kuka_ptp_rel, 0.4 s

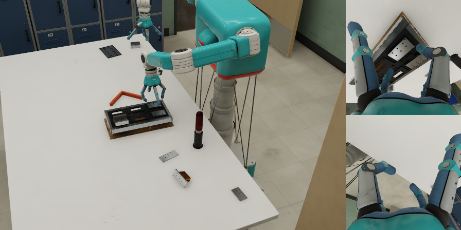R joints 81 76 -74 124 -83 84 -25, 380 -280 253, 0 0 -100, -1 -100 0, 44, tips 0 -29 111, 96 0 109, 0 29 111, -93 0 111. L joints 86 27 -94 88 -92 81 -99, 434 96 109, -2 22 -98, -100 -3 1, 71, tips 0 42 123, 92 0 112, 0 -42 123, -92 0 112. Torso joints 469. Base. Camera 818 1650 1233, -24 -76 -61, -96 29 1

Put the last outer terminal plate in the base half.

R: PTP_REL {A1 0.03, A2 -0.06, A3 0.00, A4 -0.01, A5 0.00, A6 0.04, A7 0.06}
R: GRIP(43.8)
L: PTP_REL {A1 3.27, A2 10.68, A3 2.69, A4 12.11, A5 3.04, A6 2.58, A7 12.74}
L: GRIP(77.4)
L: SET_thumb({thumb_x 0.0, thumb_y 2.6, thumb_z 0.0})
L: SET_middle({middle_x 0.0, middle_y -2.8, middle_z 0.0})
